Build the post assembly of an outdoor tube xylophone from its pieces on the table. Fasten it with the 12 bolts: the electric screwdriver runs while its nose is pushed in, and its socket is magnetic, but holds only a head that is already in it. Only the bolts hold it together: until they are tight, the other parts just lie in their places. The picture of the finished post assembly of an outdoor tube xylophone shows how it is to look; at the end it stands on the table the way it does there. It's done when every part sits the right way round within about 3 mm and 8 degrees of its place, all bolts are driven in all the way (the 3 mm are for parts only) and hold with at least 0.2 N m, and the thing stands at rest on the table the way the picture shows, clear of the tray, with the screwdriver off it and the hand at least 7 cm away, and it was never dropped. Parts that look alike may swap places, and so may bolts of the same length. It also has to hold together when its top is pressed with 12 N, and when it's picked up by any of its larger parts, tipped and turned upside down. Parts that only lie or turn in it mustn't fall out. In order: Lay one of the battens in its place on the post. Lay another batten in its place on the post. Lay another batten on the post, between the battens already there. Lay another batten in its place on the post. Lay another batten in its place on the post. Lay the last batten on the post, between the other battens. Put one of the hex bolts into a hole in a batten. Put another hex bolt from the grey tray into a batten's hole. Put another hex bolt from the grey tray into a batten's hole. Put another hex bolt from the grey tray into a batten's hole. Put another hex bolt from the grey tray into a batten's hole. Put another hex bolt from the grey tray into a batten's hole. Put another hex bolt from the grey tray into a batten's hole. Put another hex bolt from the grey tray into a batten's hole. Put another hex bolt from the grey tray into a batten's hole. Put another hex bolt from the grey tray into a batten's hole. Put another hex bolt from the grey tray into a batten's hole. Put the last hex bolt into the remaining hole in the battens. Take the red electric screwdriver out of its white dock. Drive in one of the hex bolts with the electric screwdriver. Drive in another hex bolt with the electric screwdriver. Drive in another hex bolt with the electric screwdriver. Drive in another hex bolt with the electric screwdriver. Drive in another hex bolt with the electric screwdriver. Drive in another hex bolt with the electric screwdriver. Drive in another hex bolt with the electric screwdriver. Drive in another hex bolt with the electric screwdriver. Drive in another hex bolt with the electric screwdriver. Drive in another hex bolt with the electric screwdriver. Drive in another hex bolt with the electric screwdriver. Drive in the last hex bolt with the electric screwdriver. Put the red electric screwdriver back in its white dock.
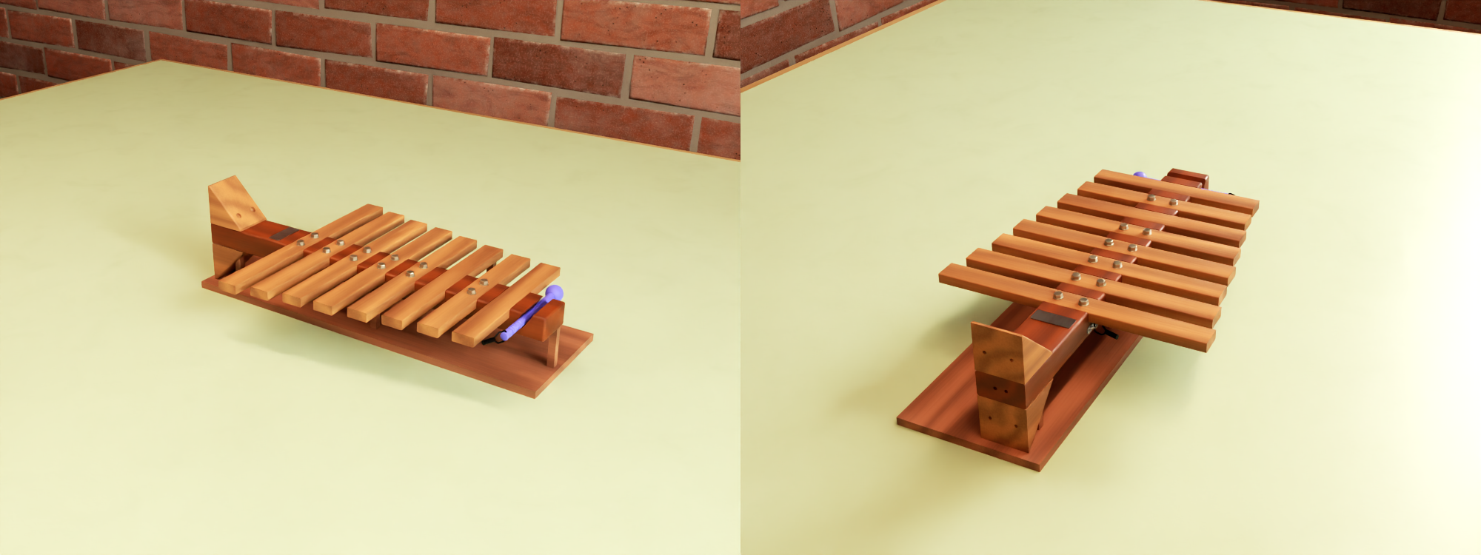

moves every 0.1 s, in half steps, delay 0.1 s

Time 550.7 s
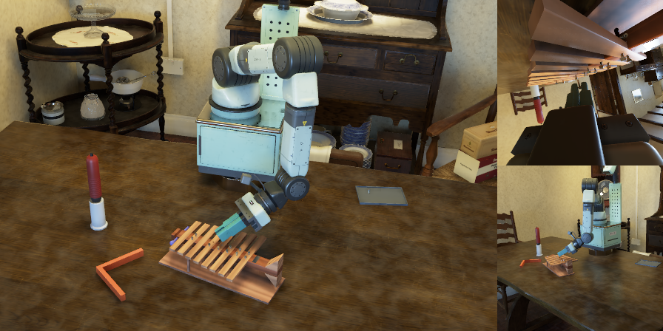C531 R495746567421551465537495407006e540636603

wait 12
R502502499
R502506499
R502508499
R500508500
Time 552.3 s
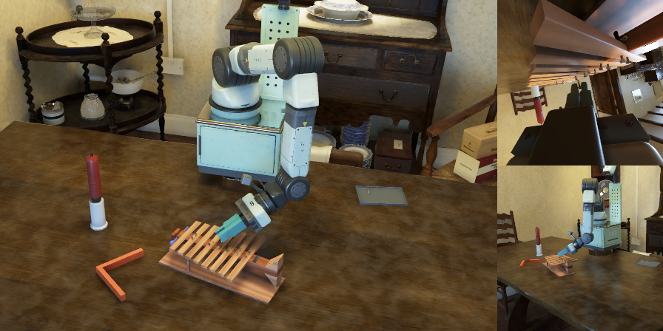C531 R495746568421551465537495407006e540636603

R500506500
R499506498
hold
hold
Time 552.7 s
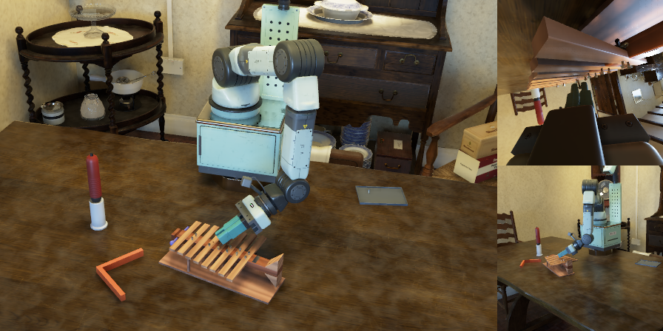C531 R495748567421551465537495407006e540638602

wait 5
R500502500
R500504500
R501506502
R501506502
